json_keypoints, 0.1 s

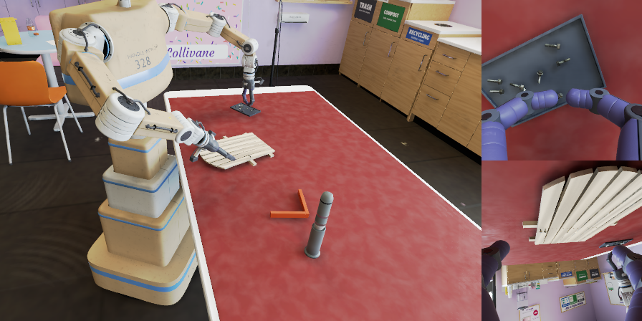R 392 -57 107, 24 72 -65, -87 45 18, 110, tips 0 -64 146, 0 63 147. L 361 530 40, 5 -6 -100, 64 -76 8, 7, tips 0 12 130, 0 -11 131. Base. Camera 693 -1058 758, -18 81 -56, 97 25 6
{"right": {"points": [363.4, -143.8, 184.3, 448.7, -86.5, 94.6, 335.5, -27.5, 118.5], "thumb": [0.0, -63.6, 146.1], "index": [0.0, 62.9, 146.6]}, "left": {"points": [354.7, 537.4, 159.8, 369.4, 519.8, 41.2, 352.2, 540.4, 39.1], "thumb": [0.0, 12.3, 129.9], "index": [0.0, -11.2, 130.5]}, "base": [0.0, 0.0, 0.000]}

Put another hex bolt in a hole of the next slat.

{"right": {"points": [363.2, -143.9, 184.3, 448.5, -86.6, 94.6, 335.2, -27.7, 118.6], "thumb": [0.0, -64.0, 145.9], "index": [0.0, 62.6, 146.5]}, "left": {"points": [353.3, 551.6, 153.2, 361.1, 537.7, 33.4, 348.4, 561.8, 32.9], "thumb": [0.0, 12.6, 129.6], "index": [0.0, -11.7, 130.7]}, "base": [-0.1, 0.2, 0.000]}
